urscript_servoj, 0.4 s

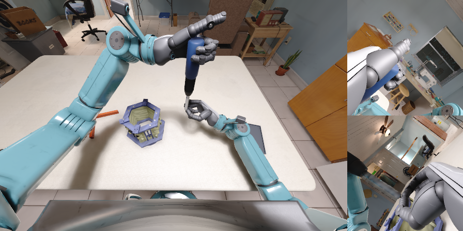R joints 11 19 -15 107 111 -46 13, 435 -39 175, -24 95 19, 97 24 2, 0, tips 18 40 106, 19 53 107, 6 45 63. L joints 64 15 -39 101 118 -61 46, 383 -73 400, -82 -57 2, -57 82 0, 0, tips 66 -95 80, 22 -47 81, 5 -41 77. Torso joints 241. Base. Head 0 55. Camera 168 0 524, 57 0 -82, 0 -100 0
servoj([0.1902, 0.3297, -0.2604, 1.8672, 1.9418, -0.8096, 0.2189]) # right
rq_move(255) # right
set_thumb([0.018, 0.040, 0.106]) # right
set_index([0.019, 0.053, 0.107]) # right
set_middle([0.006, 0.045, 0.063]) # right
servoj([1.1216, 0.2591, -0.6873, 1.7597, 2.0651, -1.0596, 0.8034]) # left
rq_move(255) # left
set_thumb([0.066, -0.095, 0.080]) # left
set_index([0.022, -0.047, 0.081]) # left
set_middle([0.005, -0.041, 0.077]) # left
set_torso([0.241])
set_base([0.000, 0.000, 0.0000])
set_head([0.0016, 0.9615])

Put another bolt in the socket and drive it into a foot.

servoj([0.1899, 0.3298, -0.2633, 1.8724, 1.9377, -0.8054, 0.2237]) # right
set_thumb([0.018, 0.043, 0.105]) # right
set_index([0.020, 0.050, 0.105]) # right
set_middle([0.006, 0.045, 0.062]) # right
servoj([1.1259, 0.2599, -0.6880, 1.7601, 2.0635, -1.0611, 0.8031]) # left
set_thumb([0.064, -0.096, 0.080]) # left
set_index([0.022, -0.047, 0.077]) # left
set_middle([0.005, -0.042, 0.072]) # left
